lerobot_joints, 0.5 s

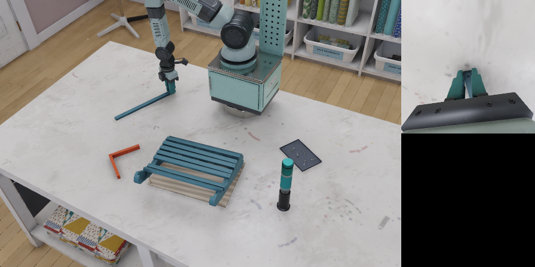R joints 76 53 0 130 -1 -4 -52, 76 -355 19, 0 0 -100, 41 91 0, 19. Camera 1338 678 1272, -59 -41 -69, -51 85 -7
{"j1.pos": 76.4, "j2.pos": 53.4, "j3.pos": -0.3, "j4.pos": 130.1, "j5.pos": -1.1, "j6.pos": -3.5, "j7.pos": -51.5, "grip.pos": 20}

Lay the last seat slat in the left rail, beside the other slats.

{"j1.pos": 76.4, "j2.pos": 53.3, "j3.pos": -0.4, "j4.pos": 130.1, "j5.pos": -1.1, "j6.pos": -3.5, "j7.pos": -51.5, "grip.pos": 36}
